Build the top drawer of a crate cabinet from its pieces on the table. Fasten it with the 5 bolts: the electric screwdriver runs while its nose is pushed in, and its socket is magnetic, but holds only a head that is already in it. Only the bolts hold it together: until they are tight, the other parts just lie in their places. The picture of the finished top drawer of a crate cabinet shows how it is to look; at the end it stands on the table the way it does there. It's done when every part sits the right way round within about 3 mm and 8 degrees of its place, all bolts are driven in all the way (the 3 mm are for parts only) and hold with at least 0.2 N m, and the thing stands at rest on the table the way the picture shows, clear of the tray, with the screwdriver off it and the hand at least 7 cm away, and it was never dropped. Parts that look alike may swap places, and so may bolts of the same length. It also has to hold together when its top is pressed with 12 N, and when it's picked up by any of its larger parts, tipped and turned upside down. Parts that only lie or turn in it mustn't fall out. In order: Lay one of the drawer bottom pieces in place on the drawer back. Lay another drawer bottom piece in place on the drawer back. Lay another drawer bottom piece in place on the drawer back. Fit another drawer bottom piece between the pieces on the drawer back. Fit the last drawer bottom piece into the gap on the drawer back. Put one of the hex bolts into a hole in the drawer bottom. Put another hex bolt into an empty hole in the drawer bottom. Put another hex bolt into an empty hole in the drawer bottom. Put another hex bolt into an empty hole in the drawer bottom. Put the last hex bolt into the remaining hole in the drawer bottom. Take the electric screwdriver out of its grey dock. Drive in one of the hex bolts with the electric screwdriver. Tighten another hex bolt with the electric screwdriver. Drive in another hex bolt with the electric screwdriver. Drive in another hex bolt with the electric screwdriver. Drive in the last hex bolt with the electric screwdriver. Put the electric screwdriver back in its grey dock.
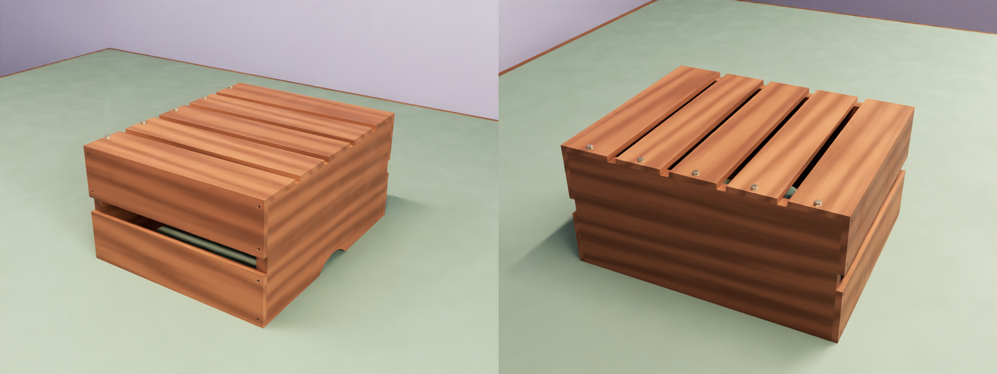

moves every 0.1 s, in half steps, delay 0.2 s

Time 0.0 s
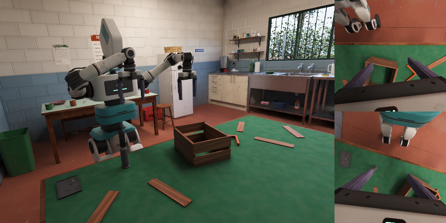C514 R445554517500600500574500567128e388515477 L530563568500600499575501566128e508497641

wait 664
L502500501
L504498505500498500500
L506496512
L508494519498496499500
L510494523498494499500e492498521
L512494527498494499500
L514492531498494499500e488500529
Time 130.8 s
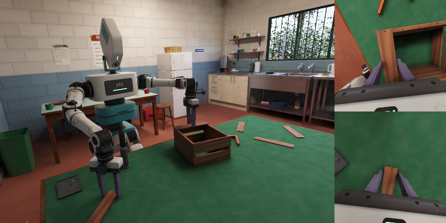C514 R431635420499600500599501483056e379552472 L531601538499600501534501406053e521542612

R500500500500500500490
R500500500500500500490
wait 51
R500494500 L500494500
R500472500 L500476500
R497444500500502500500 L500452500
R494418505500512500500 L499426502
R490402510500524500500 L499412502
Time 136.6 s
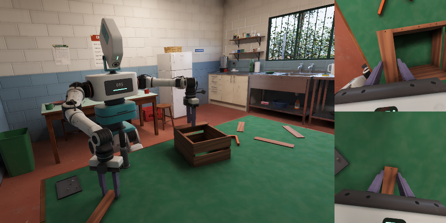C514 R431633420499600500599501483046e378550471 L531599538499600501534501406053e521541612

R479400522501534498500 L500406500
R469404534501542498500 L502412501e494442491
R460408543502546501500 L500434500e494440498
R454412548502548501500 L500462500
R453416552503548500500 L500486500e497480500
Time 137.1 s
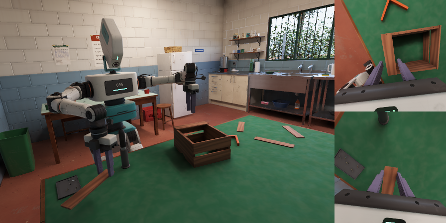C514 R427608424501600499591499460046e364539467 L531576538499600500534501406053e520530609

R451422556503550500500
R447424558504552501500
R447426560504554501500e442470511
R448432559502558501500
R455442554502558501500
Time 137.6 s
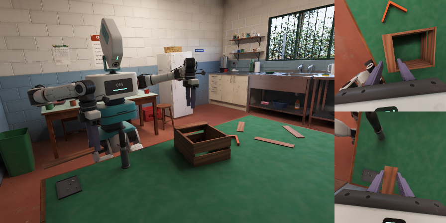C514 R413585439501600499563499423046e345530467 L530571538499600501534501406053e520525609

R470460537502546501500
R483478520503532502500 L501500498
R494492508503516502500
hold
R502500501500500500500
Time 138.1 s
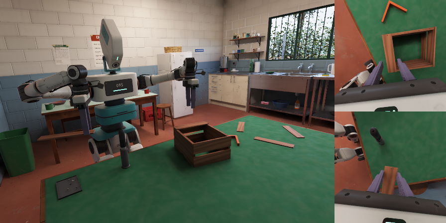C514 R403572450500600499525499403046e334526469 L530571538499600501534501406053e520525609

hold
hold
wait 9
B500500502
R506500499 L502500507 B499500507
R514500501500498500500 L506500515500498500500 B498500514
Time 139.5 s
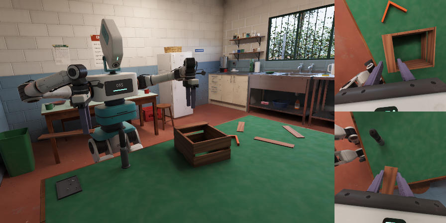C514 R403572451500600500521500402046e334525469 L531571538499600501534501406053e520525609

R525500504500496500500 L509500524500496500500 B498500521
R531498506500494500500 L510500530500494500500 B497500529
R532500504500492500500 L510500533500492500500 B496500536
R532500507498492499500 L509500534500492500500 B495500543
R530498510498494499500 L508500533500494500500 B494500549
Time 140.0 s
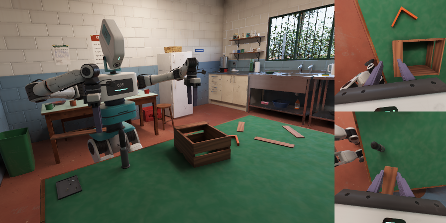C514 R419572454500600501532501405046e346525466 L535571555499600501545501411053e518526622

R528500509500494500500 L504500531500496500500 B494499555
R526500509500494500500 L503500530500494500500 B493499560
R523500510498496499500 L502500527500494500500 B493500565
R522498511498496499500 L500500527500496500500 B492500569
R520498513 L499500524500496500500 B492499573
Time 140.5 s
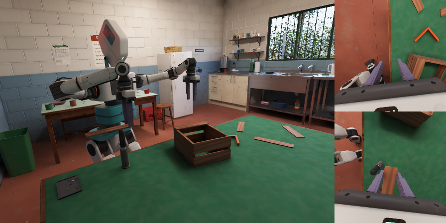C514 R451572468500600501556501417046e376524463 L538571596500600500567500425053e507527656

R516500512500496500500 L497500520500496500500 B492499577
R513500510500496500500 L495498516500496500500 B491499579
R511500508 L496500515e494494511 B491500581
R508498509498498499500 L496500512 B491500582
R505500506 L498500509500498500500 B491499583
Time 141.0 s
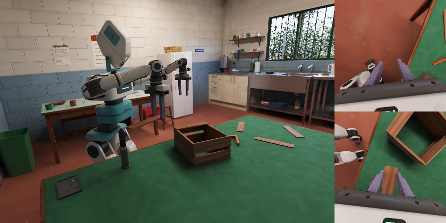C514 R485572497499600500579501439046e414524469 L525571647500600500587500451053e478528694

R502502504500498500500 L498500506 B490499583
R500500500 L497498500 B491499582
R498498499 B491499581
R498500496 L504500495 B491499579
R496500492501502498500 L505500494502502501500 B492500576
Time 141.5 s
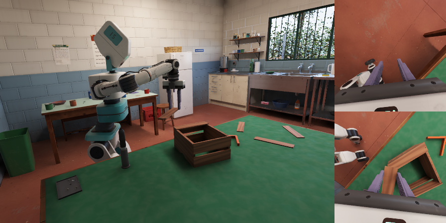C514 R505572532500600500594500465046e449523487 L500571687500600500598500478053e437527720

R496498489 L506500492 B492500572
R496500485500504500500 L512500491500504500500 B492500568
R496500482 L515500486 B493499563
R496500479500504500500 L516500485500504500500 B494499558
R497500478500504500500 L519500484 B494500553
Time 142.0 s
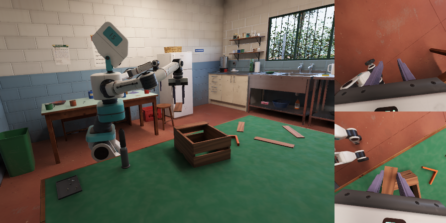C514 R514572570500600500600500493046e472523509 L465571717500600500600500507053e398527730

R497500478500504500500 L520500487500504500500 B495500547
R497498478500506500500 L520500487500506500500 B496500541
R499500472500506500500 L525500484500506500500 B496500534
R498500469500506500500 L528500483500506500500 B497500527
R498500469500506500500 L529498482500506500500 B498500519
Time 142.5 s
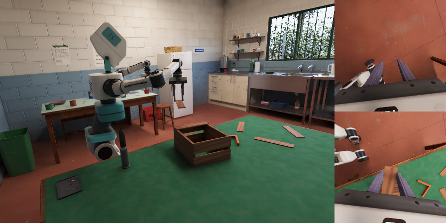C514 R514572588500600500600500506046e483524523 L446571727500600500598500520053e374526730

R500500467499506502500 L530498483500506500500 B499500512
R500500467499506502500 L533500482502508501500
R498500469500506500500 L529500484500508500500 B504500501
R499500474500506500500 L522500487500504500500 B511500500
R500502487 L512502494500502500500 B519500500
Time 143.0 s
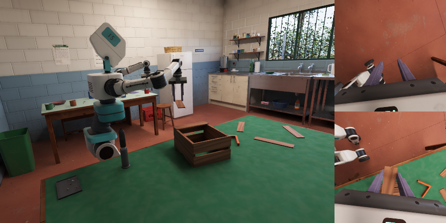C514 R513572587500600500600500506046e484525523 L446571726499600500598501519053e373526727

R501502496 L506504499 B527500501
B534500501
R500500503 B541500501
B548500501
B554500502
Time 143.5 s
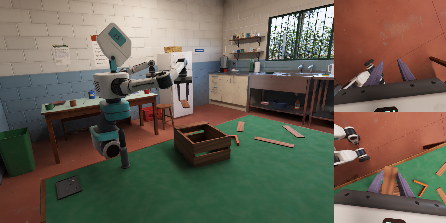C514 R524572592500600500600500504046e493526526 L459571732499600500598501518053e385525732

B558500502
R502500501 L499500502 B562500502
L499500502 B565500502
B568500502
B570500502
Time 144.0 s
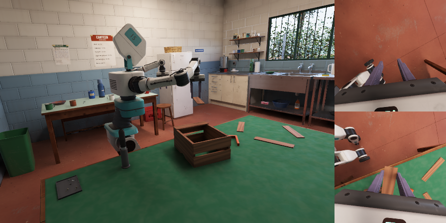C514 R551572610500600500600500505046e519526543 L484571749500600500598501519053e410526748

B571500502
B570500502
R499500502 B569501502
B567501502
B565500502
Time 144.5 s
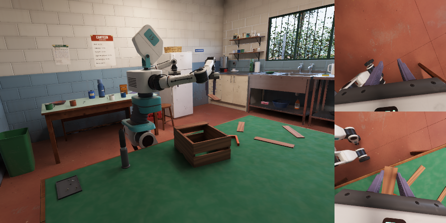C514 R584572632500600500600500506046e552526564 L516571771499600500598501520053e441526769

R501500498 B561500502
B556500502
B551500502
B546500501
R500500497 L501500498 B539500501
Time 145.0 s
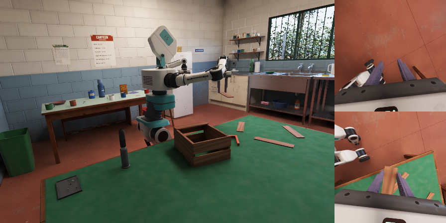C514 R612572651500600500600500507046e581526584 L543571790499600500598501520053e469526788

B532500501
R497498498 B524500501
L498498499 B516500500
R497498498 L500498497 B508500500
hold
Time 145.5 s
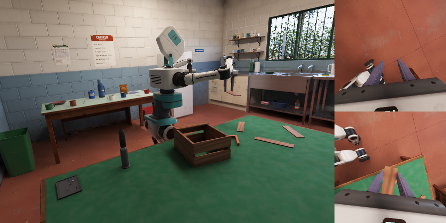C514 R627572662500600500600500507046e598526596 L558571800499600500598501521053e485526799

hold
hold
hold
hold
hold
